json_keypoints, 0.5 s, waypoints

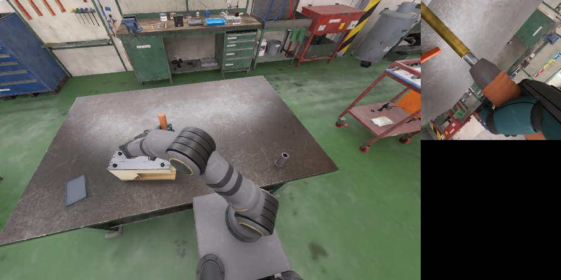R 472 216 1050, 20 -96 -19, 94 24 -24, 0, tips 30 55 86, 17 30 60, 5 29 59. Base. Camera 12 146 1549, 58 -12 -80, -20 -98 0
{"arm": {"points": [448.0, 331.0, 1072.6, 462.1, 213.2, 1052.0, 480.9, 218.0, 1047.1], "thumb": [30.5, 54.9, 85.7], "index": [16.6, 29.9, 59.8], "middle": [4.9, 29.1, 58.9]}, "base": [0.0, 0.0, 0.000]}

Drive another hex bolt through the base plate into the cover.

{"arm": {"points": [447.4, 331.3, 1066.8, 461.4, 213.5, 1046.3, 480.2, 218.2, 1041.5], "thumb": [28.4, 58.2, 83.7], "index": [17.6, 38.8, 46.7], "middle": [5.1, 39.1, 46.9]}, "base": [0.9, 0.1, 0.000]}
